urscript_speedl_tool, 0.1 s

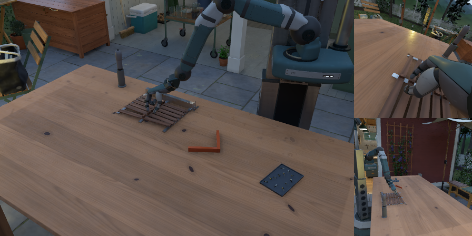R -132 833 1326, -24 91 -34, -82 0 57, 14, tips 15 27 124, 16 67 126, 6 44 74. Base. Camera 880, -1 55 83, 100 1 0

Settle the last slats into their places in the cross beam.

speedl(in_tool([0.013, 0.019, -0.002, 0.03, -0.09, -0.08]), a=5)
rq_move(219)
set_thumb([0.000, 0.000, 0.000])
set_index([0.000, 0.000, 0.000])
set_middle([0.000, 0.000, 0.000])
set_base([0.000, 0.000, 0.00])
